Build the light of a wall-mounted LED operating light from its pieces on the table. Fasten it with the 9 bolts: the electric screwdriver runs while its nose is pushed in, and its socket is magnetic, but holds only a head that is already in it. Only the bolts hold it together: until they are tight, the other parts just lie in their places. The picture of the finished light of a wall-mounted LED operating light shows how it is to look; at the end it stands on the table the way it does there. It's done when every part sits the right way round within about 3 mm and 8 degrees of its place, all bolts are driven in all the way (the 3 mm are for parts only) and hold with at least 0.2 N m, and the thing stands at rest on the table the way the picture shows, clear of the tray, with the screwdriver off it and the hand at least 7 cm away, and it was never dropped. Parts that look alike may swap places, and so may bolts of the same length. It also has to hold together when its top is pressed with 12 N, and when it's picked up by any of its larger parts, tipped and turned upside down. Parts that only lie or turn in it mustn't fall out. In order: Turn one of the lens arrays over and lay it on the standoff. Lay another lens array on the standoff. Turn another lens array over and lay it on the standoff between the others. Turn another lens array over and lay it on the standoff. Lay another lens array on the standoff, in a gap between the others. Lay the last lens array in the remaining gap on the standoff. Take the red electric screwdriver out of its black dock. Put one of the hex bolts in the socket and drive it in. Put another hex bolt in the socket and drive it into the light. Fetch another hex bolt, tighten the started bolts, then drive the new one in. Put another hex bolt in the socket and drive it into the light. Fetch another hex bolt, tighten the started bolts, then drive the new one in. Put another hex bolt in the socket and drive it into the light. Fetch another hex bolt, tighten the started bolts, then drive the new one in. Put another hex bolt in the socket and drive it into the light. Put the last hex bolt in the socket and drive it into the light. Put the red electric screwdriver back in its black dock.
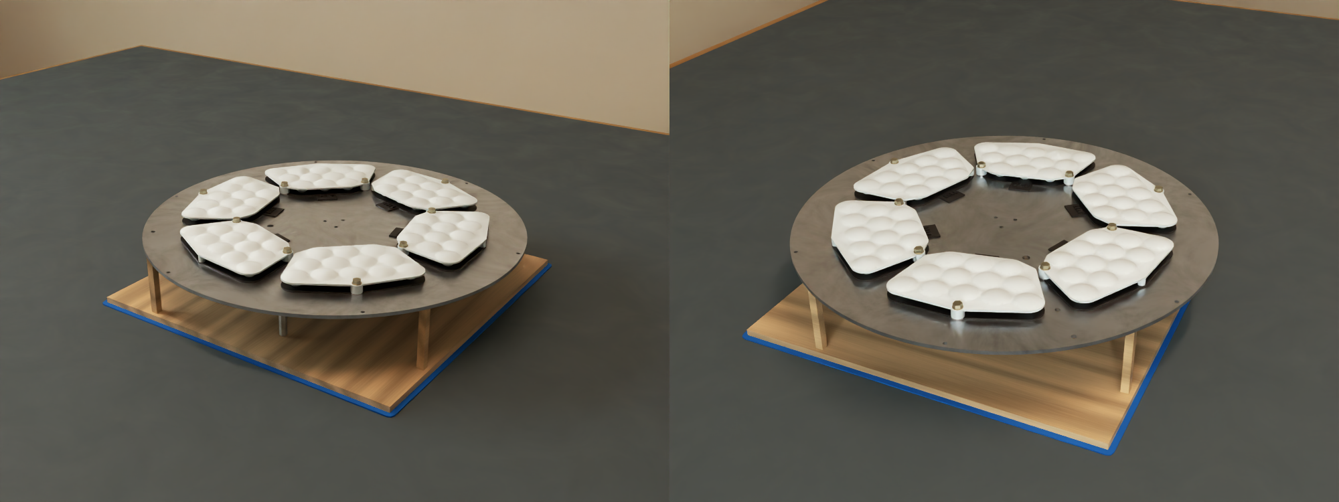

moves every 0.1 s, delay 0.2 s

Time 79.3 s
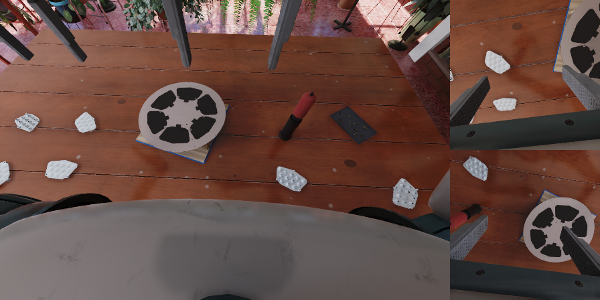C564 R501542314500600500400500504128e586476317 L393563348500600500600500496128e354487273

R501499499 L501499499
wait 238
L501498499
R501496499 L501495499
R501490499e500492501 L501489499e501490502
R501482498e500484501 L501482499e500483502
R501475498e500475502 L501474498e500474502
R501470498e500470502 L501469498e500469502
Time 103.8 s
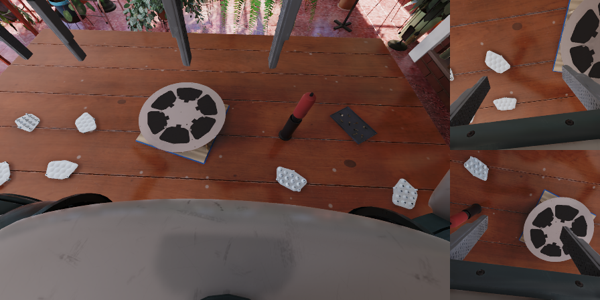C564 R501541314500600500400500504128e586477317 L393563348500600499600500496128e355487272

R501464499e500465502 L501464498e500464502
R501459499e500460502 L501459499e500459503
R501456499e500456503 L501455499e499455503
R501454499e500452505 L501452499e498452504
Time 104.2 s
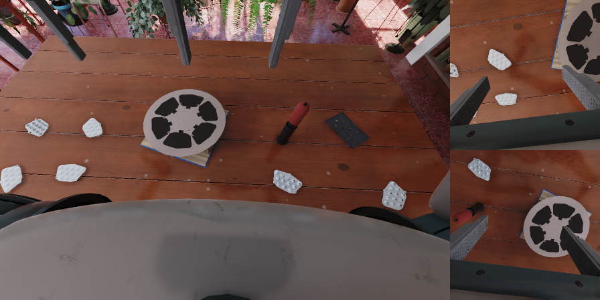C564 R501540313500600500400500504128e586477317 L393562348500600500600500496128e355487272

R501453499e500449507 L501451499e496449505
R501453498e500447509 L501452499e494448506
R502454498e500446512 L501454499e492448507
R502457499e501447514 L501457498e490449508
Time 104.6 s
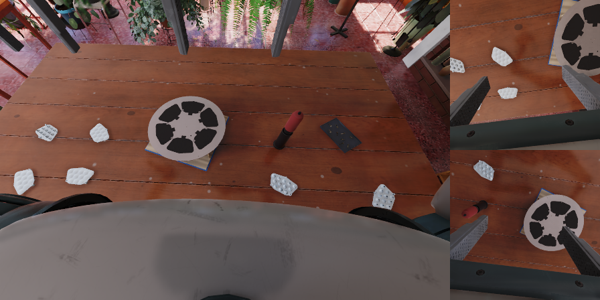C564 R501535314501600500400501504128e586474315 L393557348500600500600500496128e357484271

R501462499e501449517 L501462499e488451509
R501467499e501453518 L501467499e486456510
R501474499e501458520 L501474499e485461510
R502481499e502465520 L501480498e485468510
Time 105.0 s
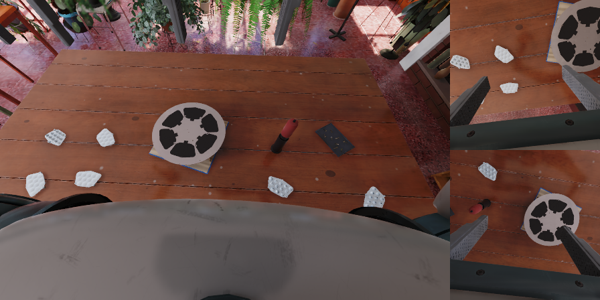C564 R501532314501600500400501504128e586472313 L393553348500600499600500496128e358481270

R502489499e502473519 L501488498e485476510
Re502481517 Le487484509
Re501487514 Le489490508
hold
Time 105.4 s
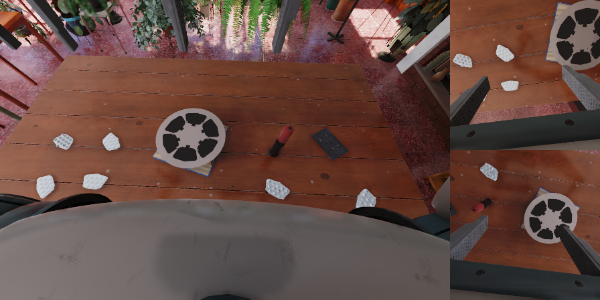C564 R501536314501600500400501504128e586474314 L393557348500600499600500496128e357483271

R501499498
hold
hold
hold
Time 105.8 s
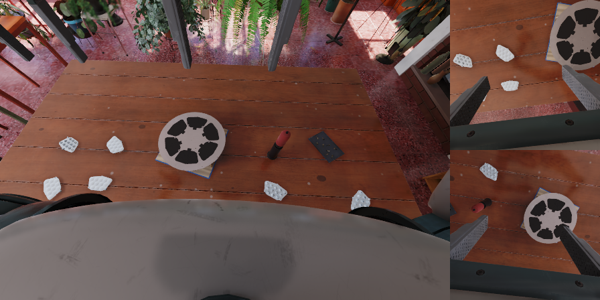C564 R501542313500600500400500504128e586477317 L393564348500600499600500496128e354487272

hold
hold
R501499499
B497506500
B490516500
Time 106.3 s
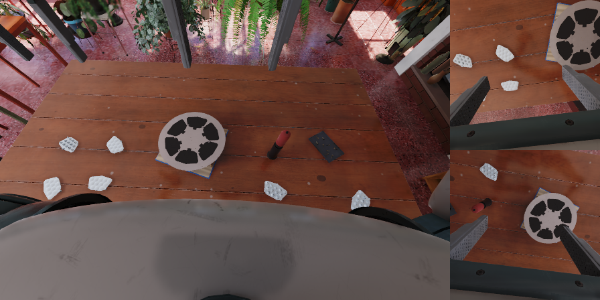C564 R501542313500600500400500504128e586476317 L393564348500600500600500496128e354487272

B482529500
B476540501
B471548501
B468553501
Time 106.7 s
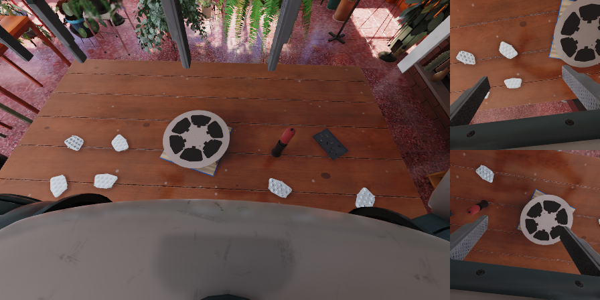C564 R501542313500600499400500504128e584476316 L392563347499600499600501496128e352487270

B468554500
B470551500
B473544500
B478535501
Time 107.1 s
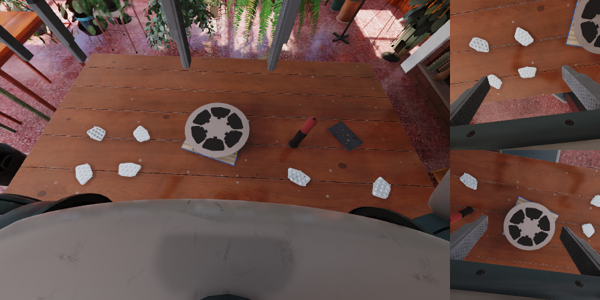C564 R501542313501600500400501504128e589476319 L393564348500600500600500496128e358487274

B485524501
B493512500
hold
hold
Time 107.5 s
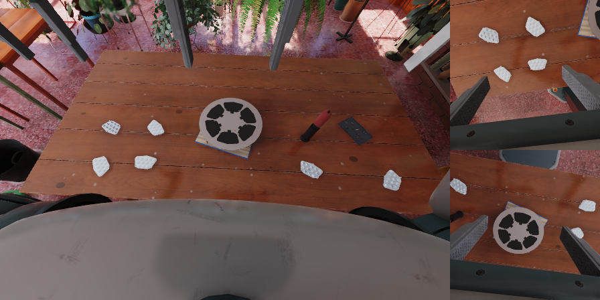C564 R502542314501600500400501504128e589477319 L394564348500600500600500496128e357486274

hold
L498499497
hold
hold
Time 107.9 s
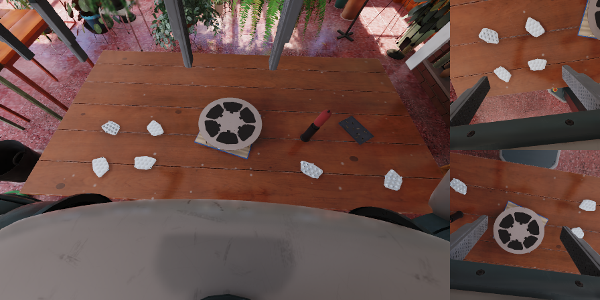C564 R501542313500600500400500505128e586477317 L393563348500600499600500496128e354486272

hold
hold
hold
hold
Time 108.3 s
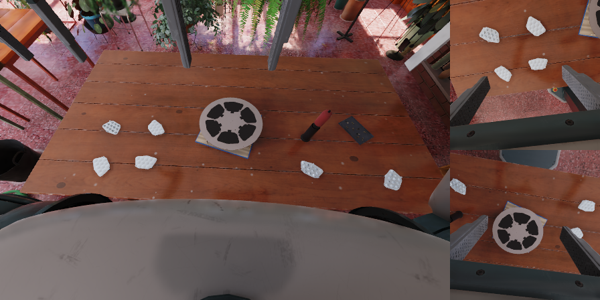C564 R501542313501600500400501504128e586476318 L393564348500600500600500496128e355487273

hold
hold
hold
hold
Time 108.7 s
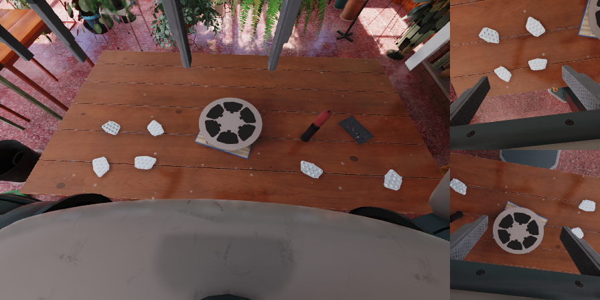C564 R501542313500600500400500504128e586476317 L393564348500600500600500496128e354487272

hold
hold
hold
hold
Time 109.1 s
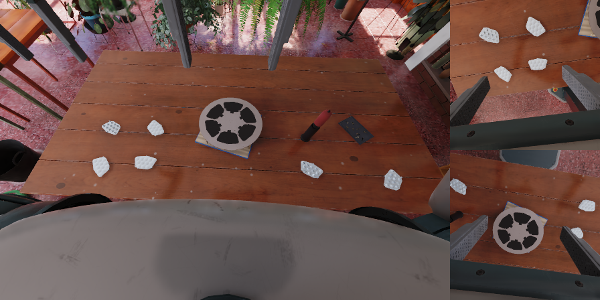C564 R501542313500600500400500504128e586476317 L393564348500600500600500496128e354487272

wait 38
L500499499
L498499501501500500500
L495500503503500500500
L492500506505500500500
L488501508507500501500e495504494
L484501511508500501500
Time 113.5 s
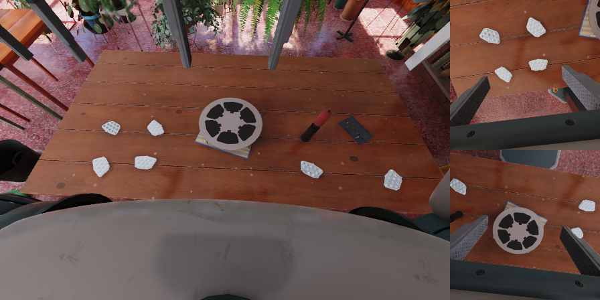C564 R501542313500600500400500504128e586476317 L392564348500600500600500496128e354487272

L481501513509500501500e494505489
L478501516511501501500
L474501518513501501500e490511485
L471502519514502502500
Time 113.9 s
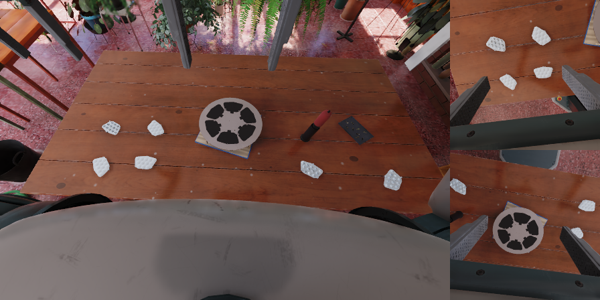C564 R501542313500600500400500504128e586476317 L387565352500600508600501496128e352489269

L468502521516502502500e487515483
L467502523517502503500
L466502524518503503500e487520482
L465502525519504504500
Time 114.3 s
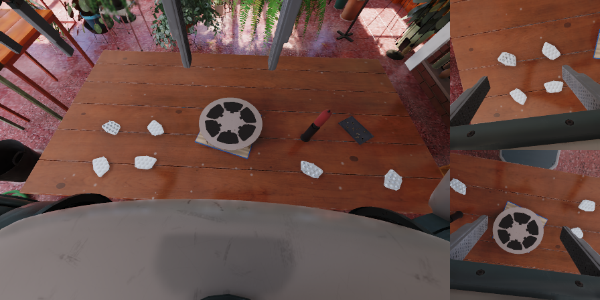C564 R501542313500600500400500504128e586476317 L379565357499598521600502494128e347494263

L465502527520505505500e486526482
L466502528520506506500
L468502529521507507500e487530485
L471502529522508507500
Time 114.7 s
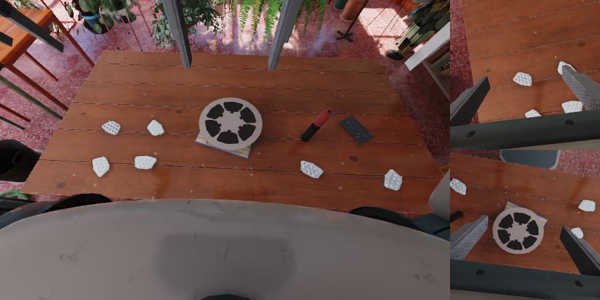C564 R501542313500600500400500504128e586476317 L368566366497592540599507491128e342502257

L476501530522509508500e487538488
L482501531523511509500
L489501533523513511500
L497500534523514512500e491545500
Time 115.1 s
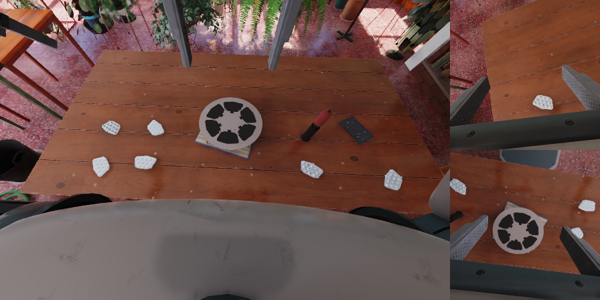C564 R501542313500600500400500504128e586476317 L356568377496577563597518485128e338513252

L507498534524516513500e492547504
L517496534524517514500e494550507
L527491534525518515500
L535486532526519516500
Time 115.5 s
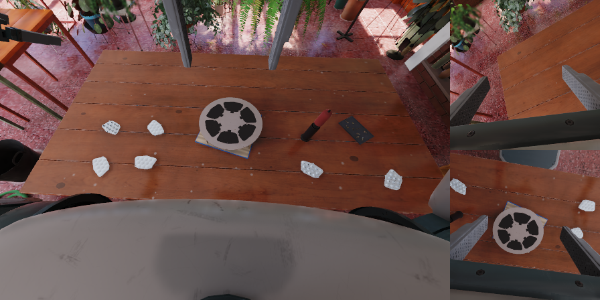C564 R502542314500600500400500504128e586476317 L353568388499559581591534477128e335527251

L539475530527520518500e500538516
L541464526529521521500e501531516
Re499499503 L540454520531521524500e502524516
L539451513532521527500
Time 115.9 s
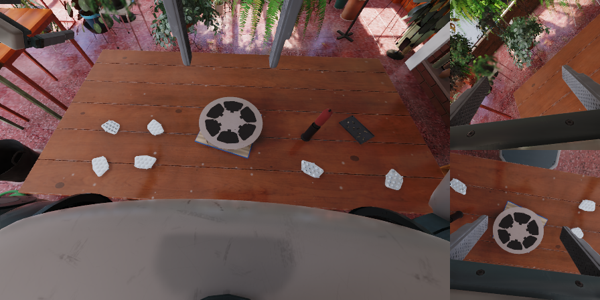C564 R502541313500600500400500504128e586476317 L363564400509534593577557471128e334540254

L540450506533521529500
L543451499532523532500
L543466491528522532500
L545477485526523533500
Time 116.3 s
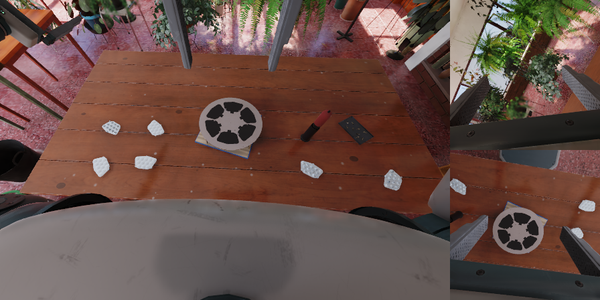C564 R502542313500600500400500504128e586477317 L375551406526507596551584481128e335547259

L548490481524524535500
L546505478520524535500
L543518476516524535500
L539529474513524535500
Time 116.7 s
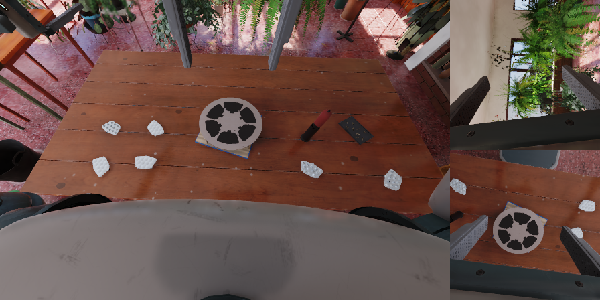C564 R501542313500600500400500504128e586477317 L389542403549493587514599501128e335548261

L534539474511524536500
L526547474509524536500
L518553474506523536500
L508559475503522536500
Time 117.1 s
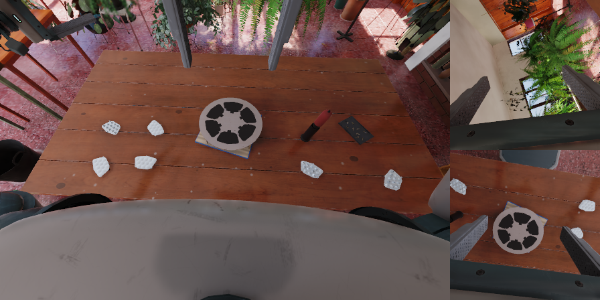C564 R501542313500600500400500504128e586477317 L402549395572504570477595519128e336549265

L499561476501520536500
L490562477499519536500
L481560478498517535500
L473557479496516534500
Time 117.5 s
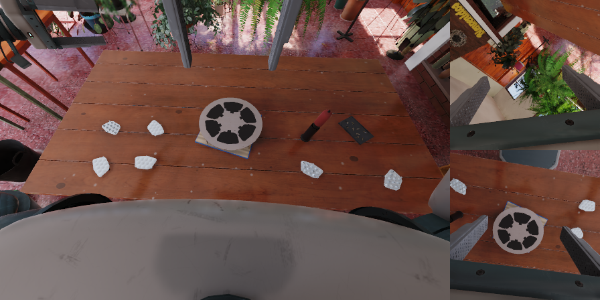C564 R501542313500600500400500504128e586477317 L406565388580527553451581532128e337551269

L466553480494514533500e504498515
L460548481493512532500
L457542482492511531500
L454537482492509529500
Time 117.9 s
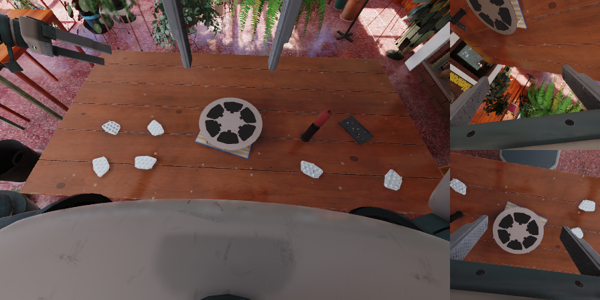C564 R501542313500600500400500504128e586476317 L398588381570562535429555543128e338551273

L453531483491508528500
L451525484491506526500
L452519485491505525500e504495512
L454514486492504523500
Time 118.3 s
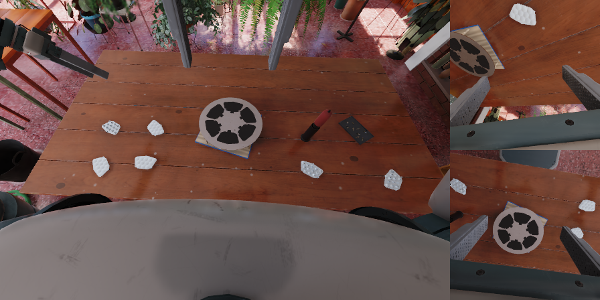C564 R501542313500600500400500504128e586476317 L384601375549584522419534548128e339550276

L458509487492503521500
L461506487493502519500
L465503488493501517500
L468500489494501514500
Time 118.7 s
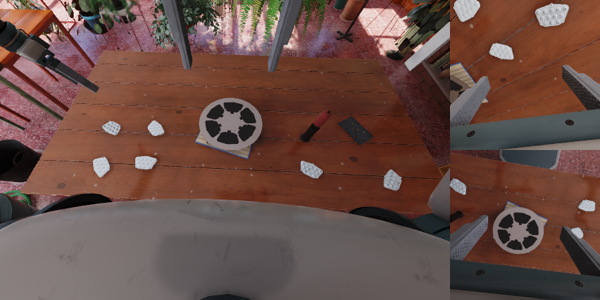C564 R502543313500600500400500504128e586477317 L368608371526596512415517550128e340549279

L473499491494501512500
L477498492495500510500
L482497493496500509500
L487497495498500507500
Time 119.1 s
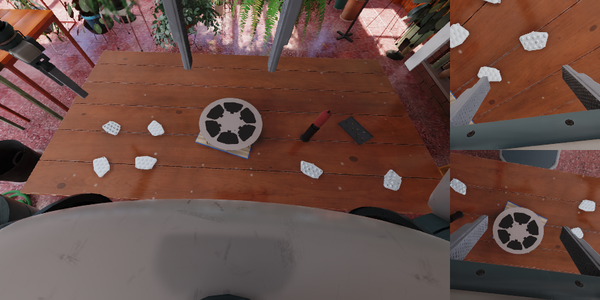C564 R501543313500600500400500504128e586477317 L357609368509599504414506550128e340549280

L492497496
L497498497499500503500
hold
L501499499
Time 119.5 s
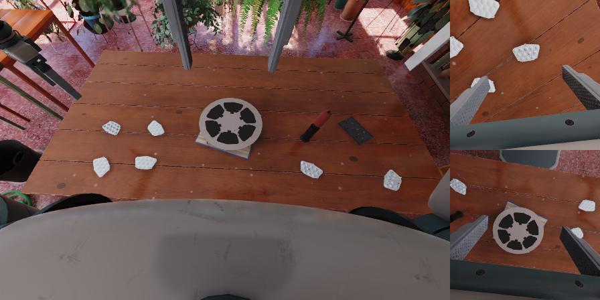C564 R501543313500600500400500504128e586477317 L352608366502600501414501550128e340548281

L501499499500500500500
hold
hold
hold
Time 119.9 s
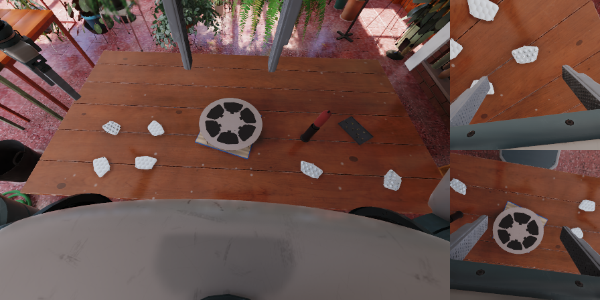C564 R502543313500600500400500504128e586477317 L351608366500600500414500550128e341548281

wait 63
L501499499
L501503499
L502509499
L502522498
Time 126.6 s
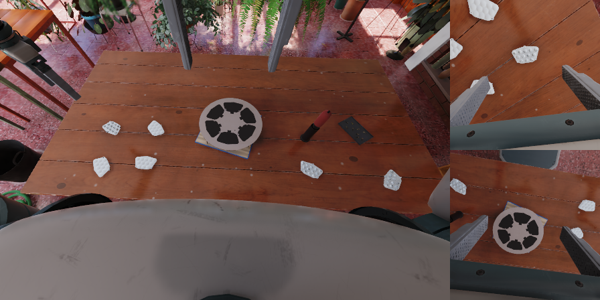C564 R502543313500600500400500504128e586477317 L351608366500600500414500550128e340548281

L502536498
L502550498
L502560499e502513503
L502566499
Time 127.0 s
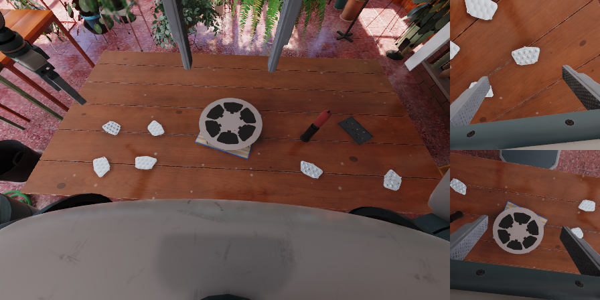C564 R501543313500600500400500504128e586477318 L351614366500600500414500550128e340550281

L501568499
L501567498501500500500
L501566498
L501560498
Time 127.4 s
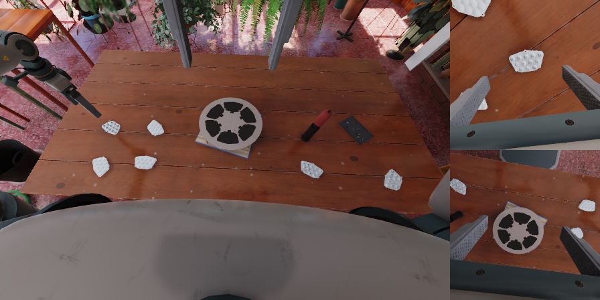C564 R501542313500600500400500504128e586476317 L352635366500600500414500550128e341554282

L500551498
L500537498
L501524499
L501513499
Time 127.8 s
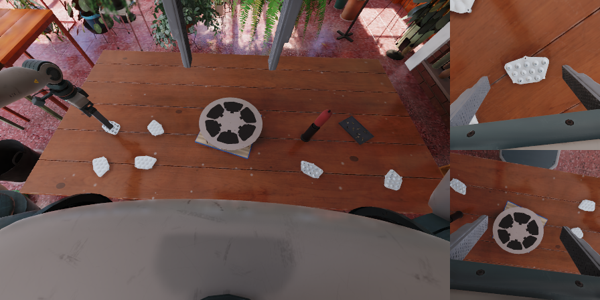C564 R501542313500600500400500504128e586476317 L351657366500600500414500550128e343561285

hold
hold
hold
hold
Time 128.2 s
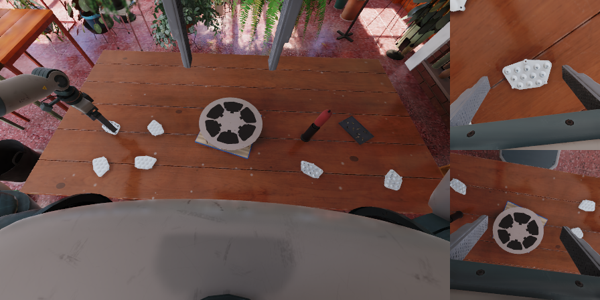C564 R502542313500600500400500504128e586476317 L351662365500600500414500550128e344563286

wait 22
L501499499
L500502499
L499506499
L499513499
L498518499
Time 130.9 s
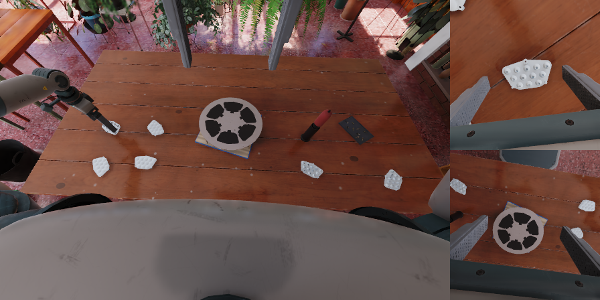C564 R501542313500600500400500504128e586476317 L351663365500600501414500550128e344564286

L499519499
L499518500500499500500
L500514500
L500512500
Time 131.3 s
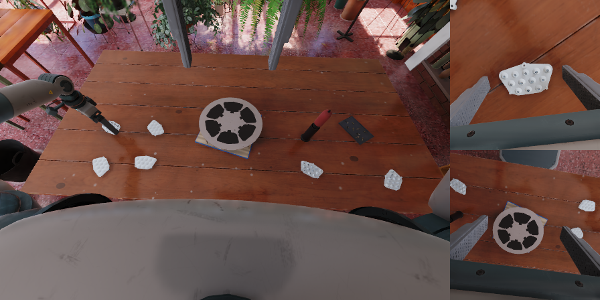C564 R501542313500600500400500504128e586476317 L351669365500600500414500550128e345566287

L500508499
L500505499
hold
L501500499
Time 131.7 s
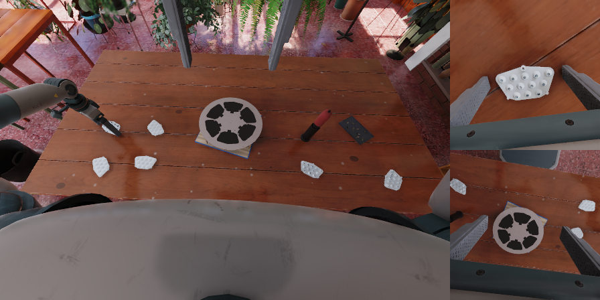C564 R501542313500600500400500504128e586476317 L350673366501600500413500550128e347568288

hold
L501499499500500500460
L501498499500500500460
L501498499500500500460
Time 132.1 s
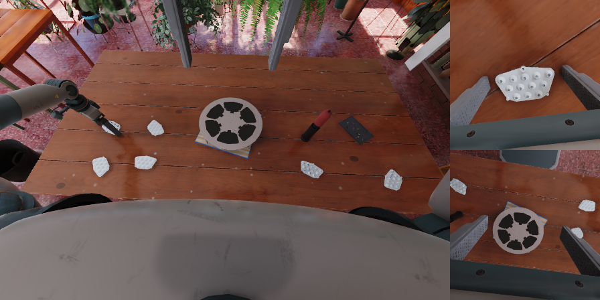C564 R501542313500600500400500504128e586476317 L350674366501600500413500550128e347569288

L501499499500500501490
L500498499500500501490
L501498499500500500490
hold
